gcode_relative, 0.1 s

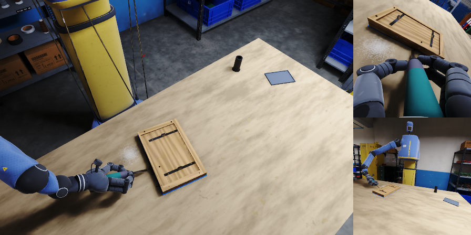R 694 -262 48, 14 84 -53, 95 4 31, 16, tips 0 -20 157, 15 19 159, -15 19 158. Base. Camera 1115 -348 954, -47 37 -80, 61 79 1

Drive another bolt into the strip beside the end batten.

G91 G1 X0.1 Y0.3 Z0.6 A0.0 B0.0 C0.0 S1.7
